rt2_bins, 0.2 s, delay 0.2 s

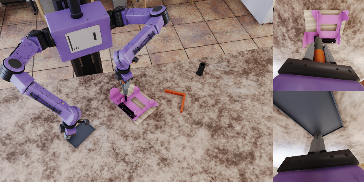R 548 -278 781, 1 -34 -94, 100 2 0, 2. L 468 108 946, 1 0 -100, 98 18 1, 30. Base. Camera 1162 -136 1932, -52 24 -82, 41 91 0

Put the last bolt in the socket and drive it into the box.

0 128 128 128 128 128 128 255 128 128 129 128 128 128 255 128 128 128
